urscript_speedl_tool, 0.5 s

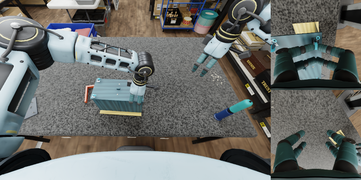R 289 343 329, 0 100 0, -71 0 -71, 56, tips 18 -36 131, 19 36 131, -19 36 131, -19 -36 131. L -1 489 257, -13 99 -6, -14 -7 -99, 3, tips 19 9 109, 19 -10 109, -19 -6 107, -19 6 107. Base. Head 0 58. Camera 1442, 0 85 53, 100 0 0

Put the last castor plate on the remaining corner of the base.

speedl(in_tool([0.000, 0.000, 0.000, 0.00, 0.00, 0.00]), a=5) # right
rq_move(126) # right
set_thumb([0.000, 0.000, 0.000]) # right
set_index([0.000, 0.000, 0.000]) # right
set_middle([0.000, 0.000, 0.000]) # right
set_ring([0.000, 0.000, 0.000]) # right
speedl(in_tool([0.001, 0.000, 0.006, 0.00, 0.00, 0.00]), a=5) # left
rq_move(255) # left
set_thumb([0.000, 0.000, 0.000]) # left
set_index([0.000, 0.000, 0.000]) # left
set_middle([0.000, 0.000, 0.000]) # left
set_ring([0.000, 0.000, 0.000]) # left
set_base([0.000, 0.000, 0.000])
set_head([0.00, 0.00])
